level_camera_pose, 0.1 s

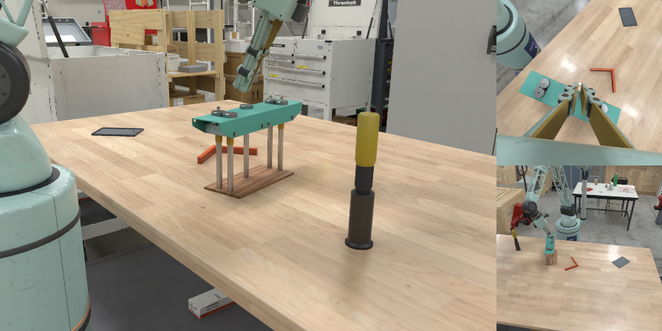R -8 136 1097, -40 90 18, 37 -2 93, 8. Base. Camera 371, 0 30 96, 100 0 0
R498534524460590518537498593008 B500500500

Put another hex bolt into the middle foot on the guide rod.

R502535520456588517535500593000
